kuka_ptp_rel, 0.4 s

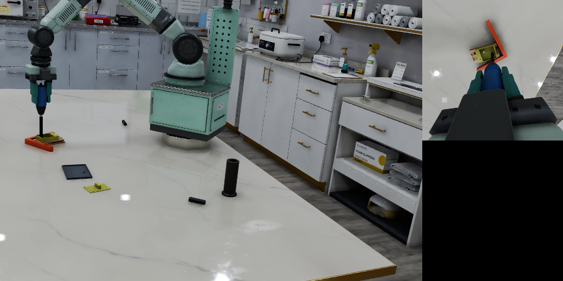R joints 62 48 21 92 -22 44 -93, 356 -426 168, 0 1 -100, 88 -47 0, 37. Camera 1778 732 598, -90 -32 -29, -36 93 10

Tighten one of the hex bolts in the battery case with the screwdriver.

PTP_REL {A1 -0.09, A2 0.30, A3 -0.09, A4 -0.13, A5 -0.08, A6 -0.16, A7 0.05}
GRIP(0.3)
